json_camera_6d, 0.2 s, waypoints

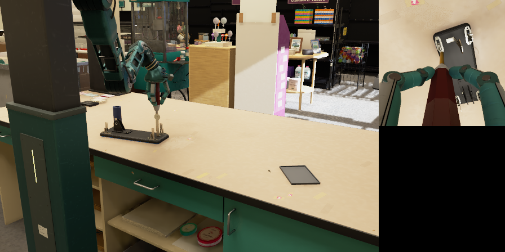R -147 -107 1696, 0 96 29, -94 10 -31, 25, tips 0 -21 152, 18 11 152, -17 10 152. Base. Camera 543, -1 -96 -28
{"arm": {"position": [-0.147, -0.107, 1.696], "rotation": [0.328, 0.269, -0.906, -0.945, 0.096, -0.314], "gripper": 0.025, "thumb": [0.000, -0.021, 0.152], "index": [0.018, 0.011, 0.152], "middle": [-0.017, 0.010, 0.152]}, "base": [0.000, 0.000, 0.000]}

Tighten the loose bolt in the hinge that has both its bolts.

{"arm": {"position": [-0.146, -0.108, 1.696], "rotation": [0.328, 0.269, -0.905, -0.945, 0.097, -0.314], "gripper": 0.010, "thumb": [-0.002, 0.001, 0.140], "index": [-0.011, 0.008, 0.138], "middle": [0.014, -0.012, 0.127]}, "base": [0.000, 0.000, 0.000]}
